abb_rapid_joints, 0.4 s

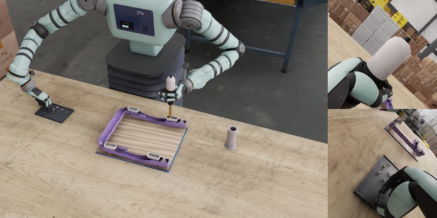R joints 27 58 -29 86 122 -84 -51, 430 -313 8, -4 0 -100, 8 100 0, 0, tips 15 34 90, 16 45 91, 5 37 55. L joints -28 40 -6 136 5 -2 119, 350 221 185, 50 -86 1, -86 -50 4, 0, tips 13 -31 102, 17 -37 103, 4 -35 101. Torso joints 240. Base. Camera 1477 688 1132, -71 -28 -64, -37 93 1
T_ROB_R: MoveAbsJ [26.7,57.9,-28.7,85.6,121.8,-84.1,-50.8], vmax, fine, tool0;
T_ROB_R: g_MoveTo 0.0;
T_ROB_R: Set_thumb [15.0,33.7,90.1];
T_ROB_R: Set_index [15.9,44.5,91.4];
T_ROB_R: Set_middle [5.4,36.7,55.4];
T_ROB_L: MoveAbsJ [-27.7,39.9,-5.9,136.0,4.5,-2.0,119.3], vmax, fine, tool0;
T_ROB_L: g_MoveTo 0.0;
T_ROB_L: Set_thumb [13.1,-30.9,102.1];
T_ROB_L: Set_index [17.4,-36.7,103.1];
T_ROB_L: Set_middle [3.6,-35.4,100.8];
Set_torso [239.8];
Set_base [0.0,0.0,0.0];

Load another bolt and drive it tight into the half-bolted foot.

T_ROB_R: MoveAbsJ [26.7,58.3,-28.7,86.0,122.0,-84.2,-50.5], vmax, fine, tool0;
T_ROB_R: Set_thumb [16.0,44.8,83.1];
T_ROB_R: Set_index [17.9,33.6,84.4];
T_ROB_R: Set_middle [5.4,37.7,53.4];
T_ROB_L: MoveAbsJ [-27.7,39.8,-6.0,135.9,4.5,-1.8,119.3], vmax, fine, tool0;
T_ROB_L: Set_thumb [18.7,-48.7,95.9];
T_ROB_L: Set_index [14.3,-14.4,89.0];
T_ROB_L: Set_middle [3.7,-35.2,100.9];
